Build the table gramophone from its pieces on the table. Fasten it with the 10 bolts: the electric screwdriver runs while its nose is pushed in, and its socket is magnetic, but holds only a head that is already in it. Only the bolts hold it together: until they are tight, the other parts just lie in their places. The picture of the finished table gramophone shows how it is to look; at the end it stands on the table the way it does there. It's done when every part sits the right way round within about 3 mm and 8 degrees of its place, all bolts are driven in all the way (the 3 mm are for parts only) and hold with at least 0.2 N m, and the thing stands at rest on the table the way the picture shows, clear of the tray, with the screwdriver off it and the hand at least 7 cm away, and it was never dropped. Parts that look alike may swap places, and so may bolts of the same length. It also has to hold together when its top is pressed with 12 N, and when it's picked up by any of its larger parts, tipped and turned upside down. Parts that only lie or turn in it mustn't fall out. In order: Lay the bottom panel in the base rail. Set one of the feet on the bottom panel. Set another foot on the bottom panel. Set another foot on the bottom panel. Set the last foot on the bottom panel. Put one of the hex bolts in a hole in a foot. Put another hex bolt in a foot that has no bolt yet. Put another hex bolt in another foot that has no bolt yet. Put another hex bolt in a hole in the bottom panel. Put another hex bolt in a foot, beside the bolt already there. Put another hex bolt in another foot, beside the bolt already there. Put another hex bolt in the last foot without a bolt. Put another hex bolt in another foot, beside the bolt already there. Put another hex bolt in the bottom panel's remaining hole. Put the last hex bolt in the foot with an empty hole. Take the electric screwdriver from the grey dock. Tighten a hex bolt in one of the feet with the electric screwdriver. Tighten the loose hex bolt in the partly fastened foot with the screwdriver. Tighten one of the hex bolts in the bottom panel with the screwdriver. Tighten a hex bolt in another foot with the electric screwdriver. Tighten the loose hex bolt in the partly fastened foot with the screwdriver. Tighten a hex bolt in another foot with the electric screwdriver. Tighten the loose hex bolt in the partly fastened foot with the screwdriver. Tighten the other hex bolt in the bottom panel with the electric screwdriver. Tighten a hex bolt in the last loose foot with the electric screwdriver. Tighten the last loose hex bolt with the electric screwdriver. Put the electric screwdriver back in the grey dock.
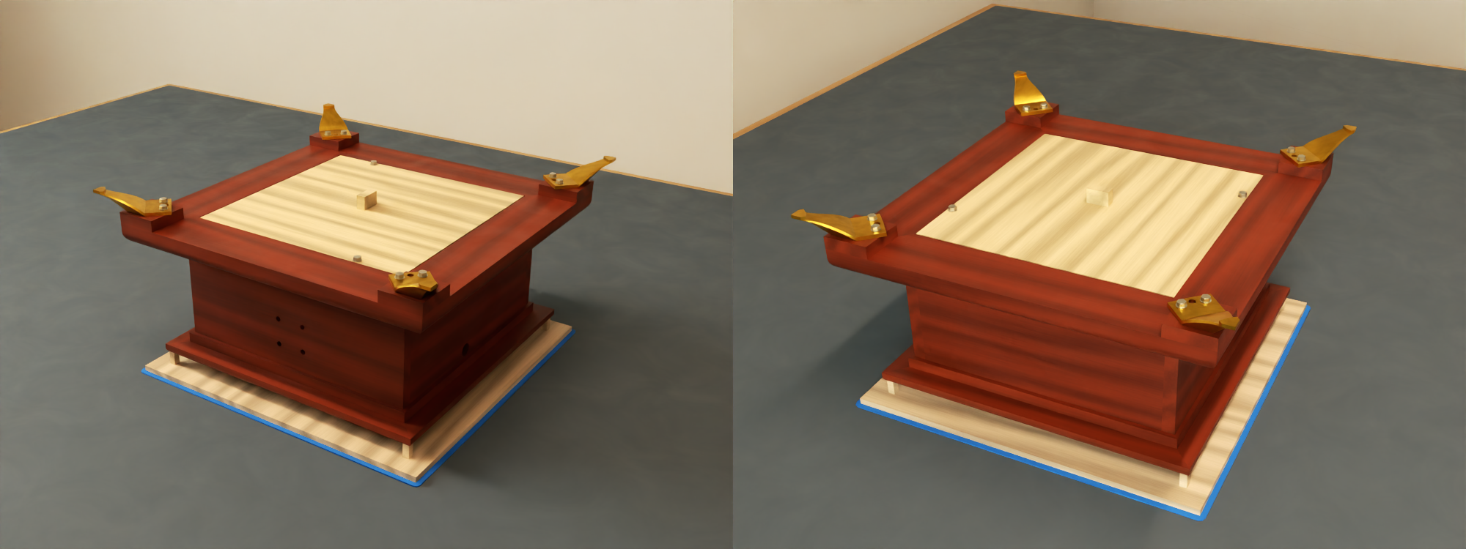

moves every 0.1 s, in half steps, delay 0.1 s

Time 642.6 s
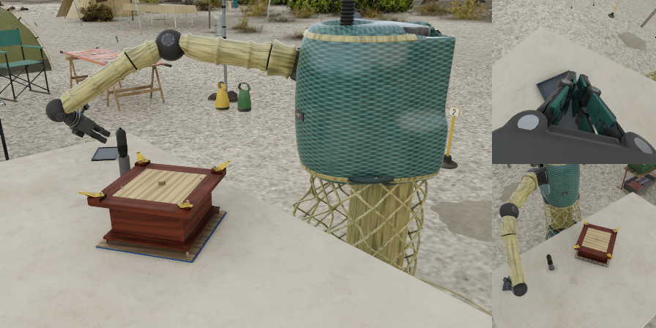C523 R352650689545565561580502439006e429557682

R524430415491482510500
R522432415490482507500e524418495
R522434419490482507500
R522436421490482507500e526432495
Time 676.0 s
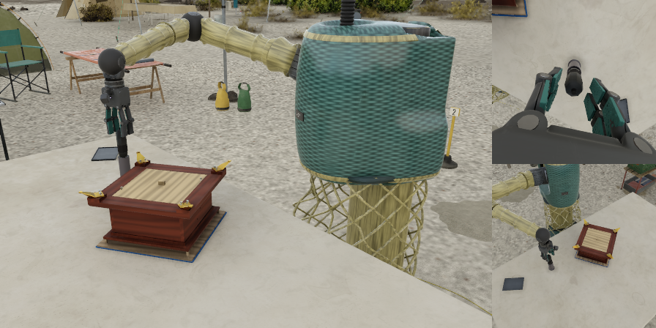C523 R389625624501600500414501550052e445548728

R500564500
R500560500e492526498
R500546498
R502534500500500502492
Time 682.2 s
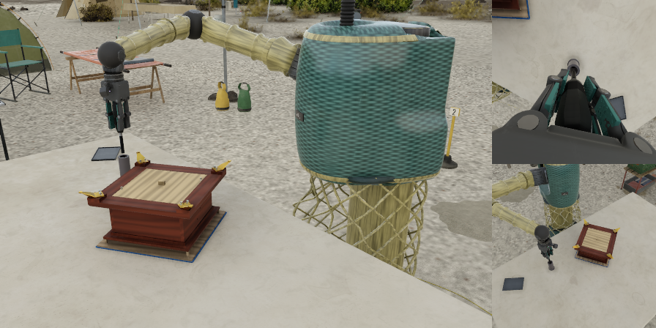C523 R389616624500600499414500550030e446546729

R522442461e495474474
R533452440
R542462420
R547466410e483474437
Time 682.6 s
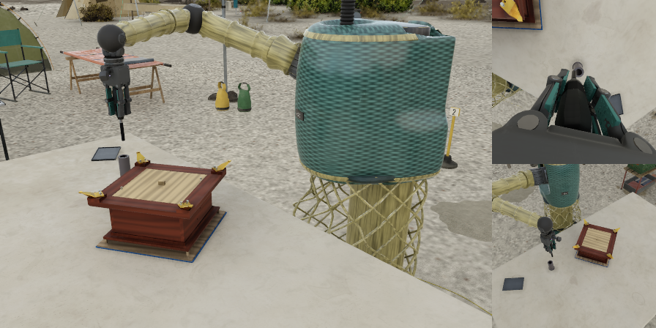C523 R393604616500600499414500550030e445540724

R549468408
R549472410e484478431
R549478408
R549486406e486480425
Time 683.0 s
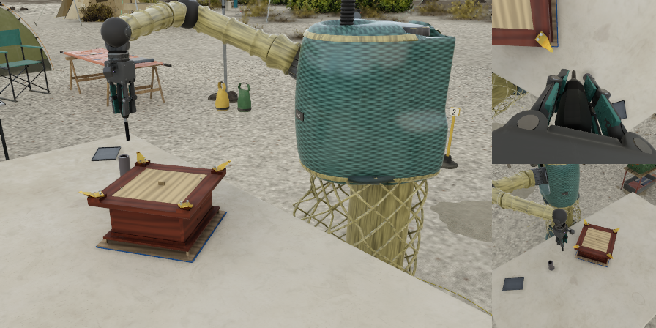C523 R403597596500600500414500550030e442534710

R549488406
R547494412e490488425
R540506428
R529522447
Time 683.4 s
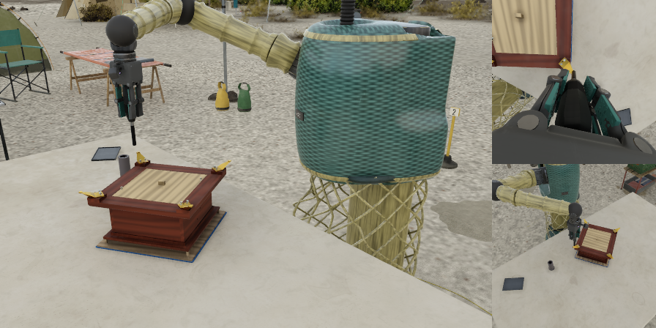C523 R413595576500600500414500550030e439529693

R513530473
R504530492e490518493
R502516500
R502504502
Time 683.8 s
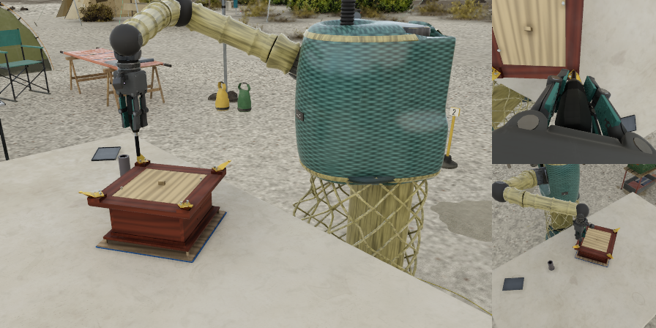C523 R417601569500600500414500550030e437531687

hold
hold
hold
hold
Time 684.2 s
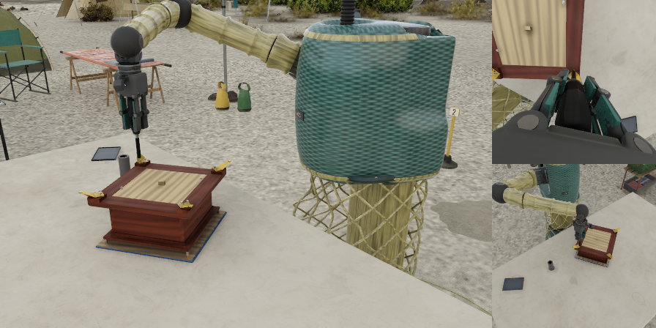C523 R417602569500600499414500550030e437532687

hold
hold
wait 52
R502502502
R504506508498498500500
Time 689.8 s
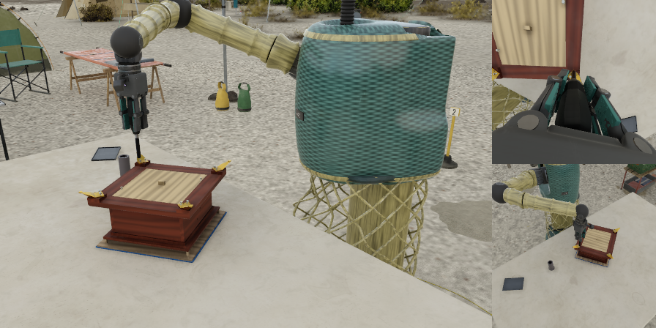C523 R417602569500600500414500550030e437532687

R503508510
R502506506
R502504500
R502504498
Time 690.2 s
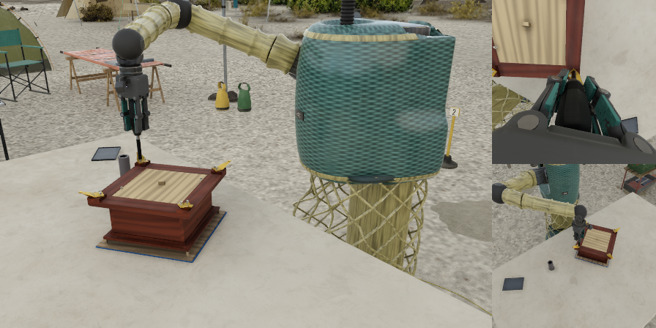C523 R417604571500600498413501550030e437532689

hold
R502500500
hold
R500502500
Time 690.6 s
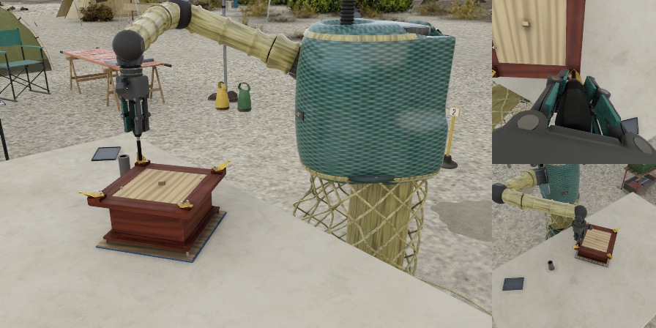C523 R417605571500600499413501550030e437533689

hold
R500504502
R500506500
R502508500
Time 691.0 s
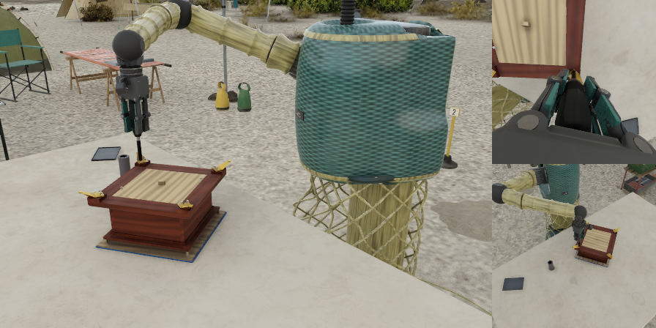C523 R417605571500600498413501550030e437533689

R502508498
R502510498
R502512498
R500512500
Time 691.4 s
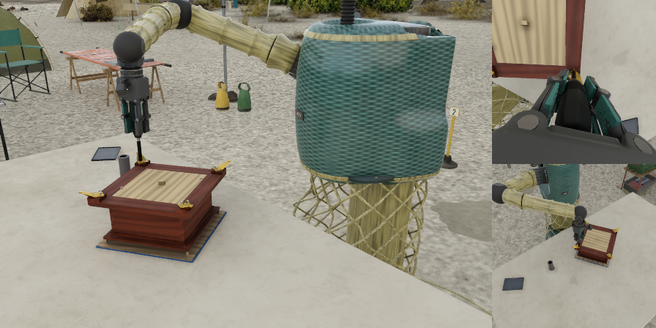C523 R418606571499600499413500550030e437533689

R500510500
hold
hold
hold
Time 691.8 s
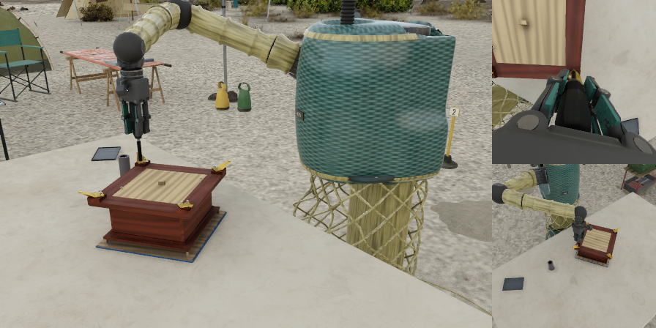C523 R417606571500600499413500550030e437533689

hold
hold
hold
R500510498
